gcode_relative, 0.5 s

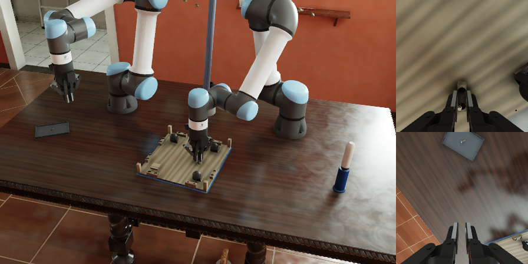R 465 -449 276, 0 0 -100, -87 50 0, 11. L 413 68 41, 0 0 -100, -69 72 0, 12. Camera 1724 401 1075, -80 -20 -56, -25 97 1

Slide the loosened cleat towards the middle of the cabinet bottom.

T2 G91 G1 X0.0 Y0.0 Z0.0 A0.0 B0.0 C0.0 S7.7
